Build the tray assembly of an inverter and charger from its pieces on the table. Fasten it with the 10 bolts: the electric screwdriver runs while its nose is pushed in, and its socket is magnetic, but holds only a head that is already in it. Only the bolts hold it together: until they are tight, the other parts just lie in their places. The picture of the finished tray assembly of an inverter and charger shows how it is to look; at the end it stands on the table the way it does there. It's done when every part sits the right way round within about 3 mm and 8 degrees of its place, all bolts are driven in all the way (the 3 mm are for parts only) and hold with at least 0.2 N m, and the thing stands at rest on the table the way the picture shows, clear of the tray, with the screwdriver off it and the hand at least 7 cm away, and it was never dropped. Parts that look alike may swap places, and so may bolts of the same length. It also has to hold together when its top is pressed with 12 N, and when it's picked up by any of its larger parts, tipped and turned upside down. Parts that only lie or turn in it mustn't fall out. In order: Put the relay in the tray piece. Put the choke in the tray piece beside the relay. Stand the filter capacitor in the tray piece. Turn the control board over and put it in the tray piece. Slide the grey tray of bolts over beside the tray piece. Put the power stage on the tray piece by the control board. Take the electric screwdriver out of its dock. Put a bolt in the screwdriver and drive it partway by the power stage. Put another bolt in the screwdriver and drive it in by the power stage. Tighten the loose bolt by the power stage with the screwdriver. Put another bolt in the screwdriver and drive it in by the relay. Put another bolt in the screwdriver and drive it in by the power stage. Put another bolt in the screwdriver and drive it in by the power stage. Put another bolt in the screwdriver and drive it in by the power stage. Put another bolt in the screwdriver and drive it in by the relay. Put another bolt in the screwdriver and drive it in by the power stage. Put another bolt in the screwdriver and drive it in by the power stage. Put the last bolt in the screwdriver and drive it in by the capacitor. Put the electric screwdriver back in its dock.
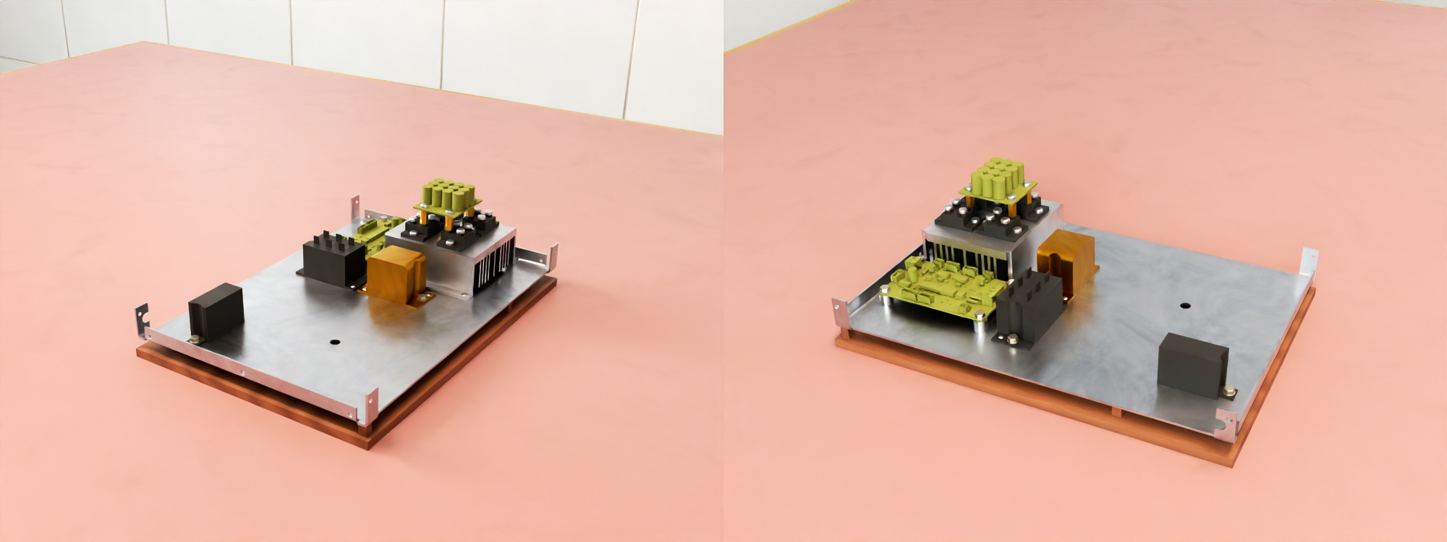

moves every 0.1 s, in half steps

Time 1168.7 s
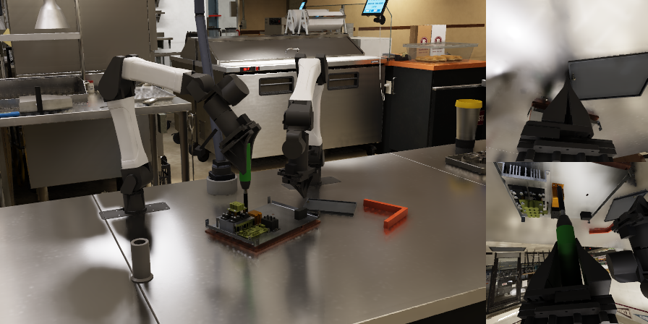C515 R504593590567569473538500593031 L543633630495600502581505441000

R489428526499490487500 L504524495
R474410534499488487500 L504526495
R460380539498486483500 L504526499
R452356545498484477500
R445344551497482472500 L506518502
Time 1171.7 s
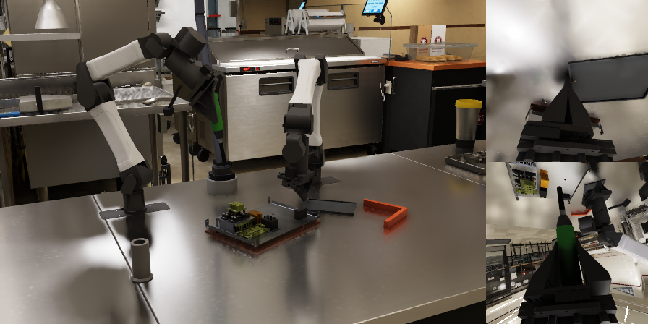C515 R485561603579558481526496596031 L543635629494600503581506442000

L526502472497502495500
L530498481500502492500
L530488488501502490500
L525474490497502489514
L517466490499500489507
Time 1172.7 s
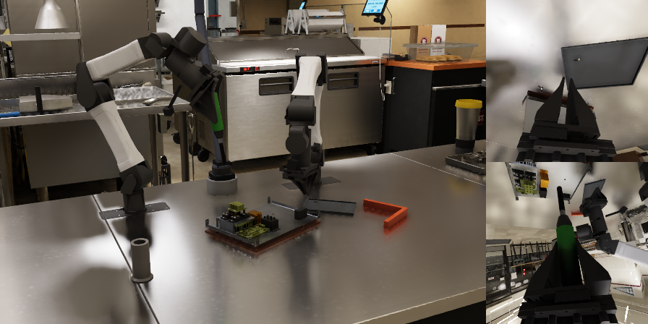C515 R485561603579558481526496597031 L544628624495600501581505442010

L501488498
hold
hold
L504496501504498495500
hold
R498454506
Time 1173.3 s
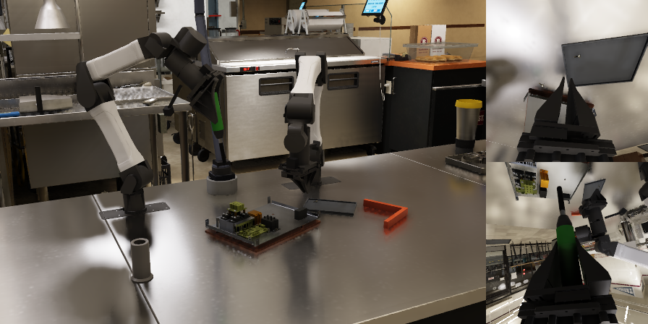C515 R485561603579558482526495597031 L543627624495600502581505441010

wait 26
L506496502501510496500
L512494508501532498500
L517494515500560500500
L517494521499592504500
L517494529498616508500
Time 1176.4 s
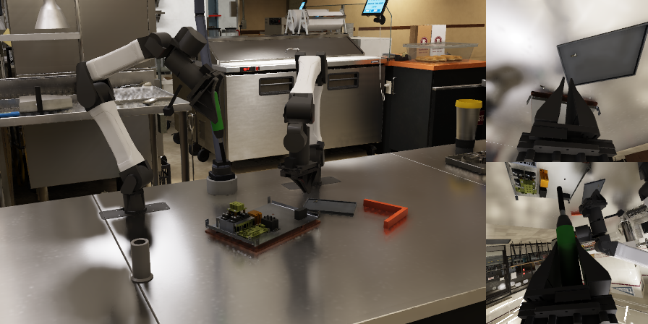C515 R485561603579558482526495597031 L544627624495600502570505429010

L516494531496634507500
L510498523494640509503
L501504511488634507500
L497514503486614507496
L499526504488588507500
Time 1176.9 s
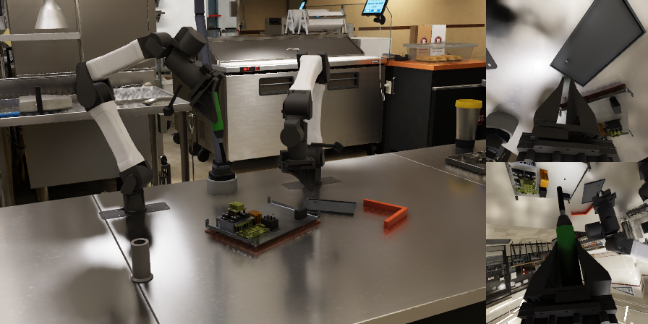C515 R485560603579558482526495597031 L547626628494600501509502400008

L501536502495560505500
L501544502501538504500
L500542500503524505500
L498534499503514505500
L498528499
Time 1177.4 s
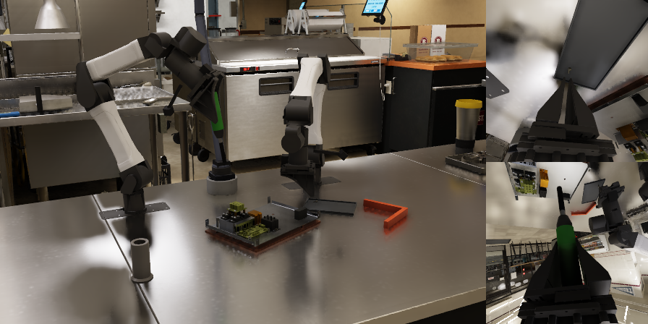C515 R485560603579558482526495597031 L549632630495600503484502401008

hold
hold
hold
hold
hold
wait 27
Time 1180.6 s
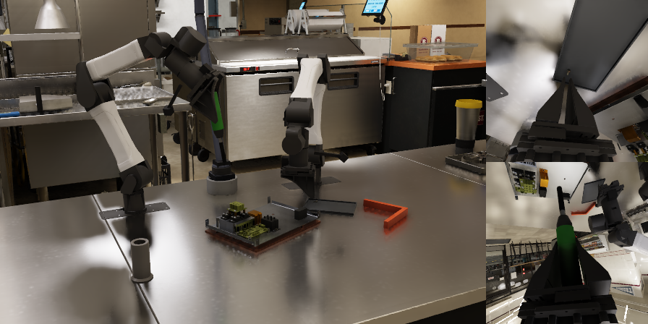C515 R485560603580558482526495597031 L549633629494600503483502401008

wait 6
L498514499
L497520497501502504500
L499524496
L501528498
L502526501
L499524502501502502500
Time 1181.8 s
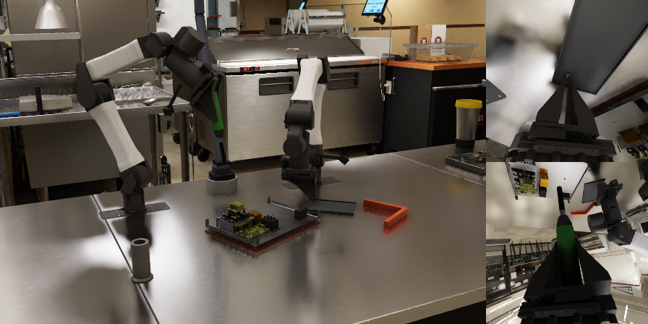C515 R485560603580558482526495597031 L549635629494600503483502401008

L498520499
L495518496
L493516494
L494514492
L494512492
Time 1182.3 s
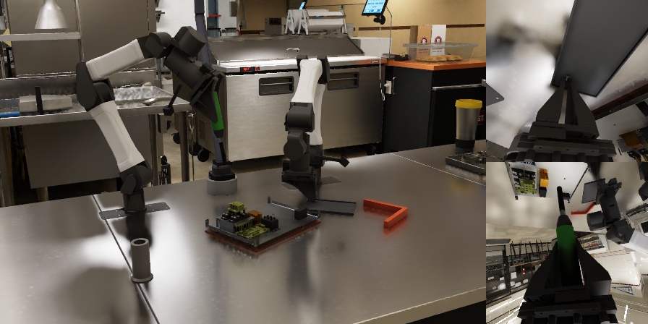C515 R485560603580558482526495597031 L549636629495600503483502401008

L492512492
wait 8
L494510492501502504492
hold
hold
hold
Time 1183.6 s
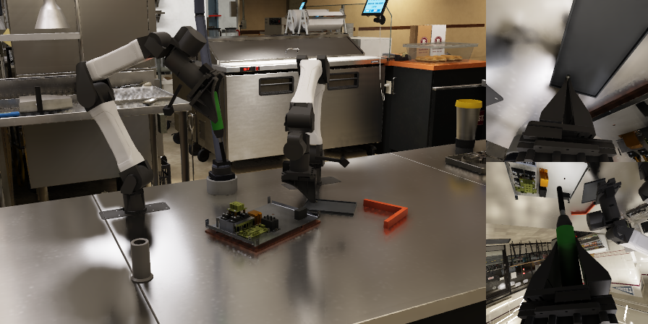C515 R485560603580558482526495597031 L549636628495600503483502401001

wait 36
L493504494
L493490496499502504500
L494480498
L494476498
L494470498499502502500
L494464498498502501500
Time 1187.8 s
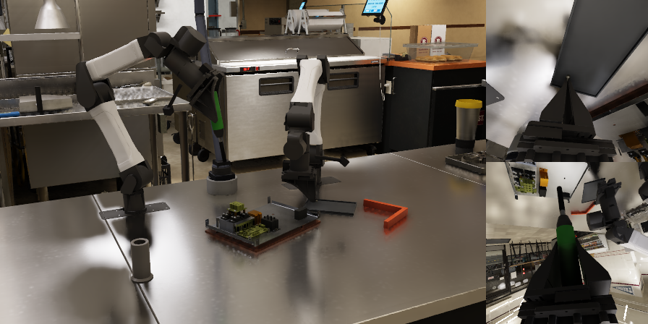C515 R485560603580557482526495597031 L549636629495600504483503402001

L495462503499498504500
L495462511502490507500
L490464522512478509500
L482466535524464513500
L472462540535448516500
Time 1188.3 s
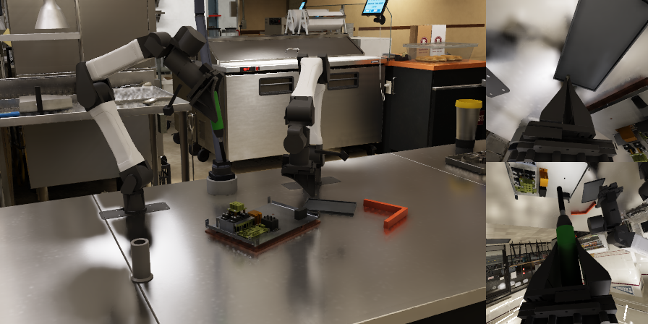C515 R485560603580557482526495597031 L549631630493600506488505401001

L464454542545432518500
L454448541552418522500
L443440534556406523500
L433434532558398524500
L424432529562396525500
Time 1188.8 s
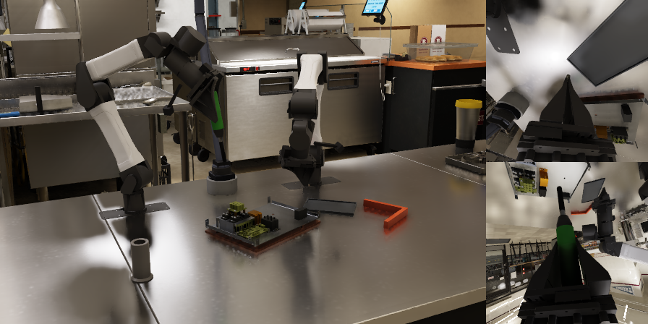C515 R485560603580557482526495597031 L543623632477595521526527407001

L417432531566396524500
L412432532570396523500
L409430529574396524500
L410426519577400523500
L412424509579402522500
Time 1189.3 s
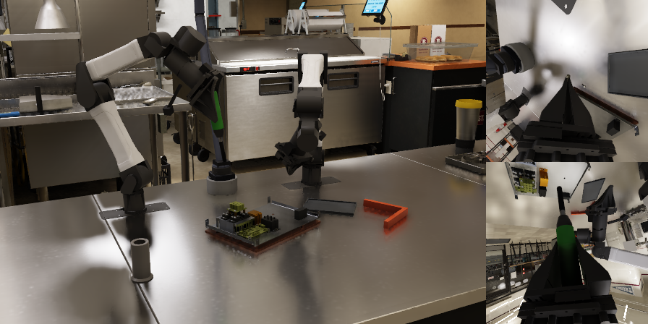C515 R485560603580557482526495597031 L531613636451582531562557447001

L416424498579406522500
L423430494584410521500
L435438495590412520500
L447450490592414521500
L457460482590416520500
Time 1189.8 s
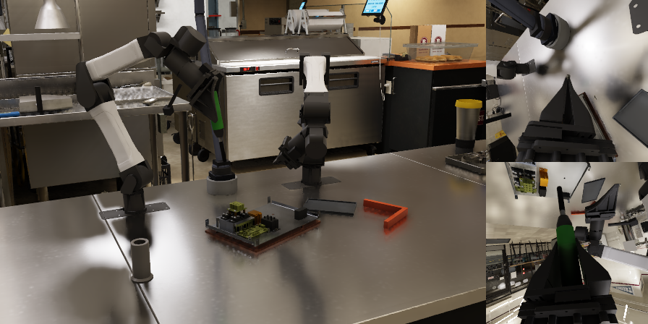C515 R485560603580557482526495597031 L520604635428562530567574507001

L465466476591418523500
L470466465589422524500
L479468455586424526500
L491474448586426527500
L503484443585430529500
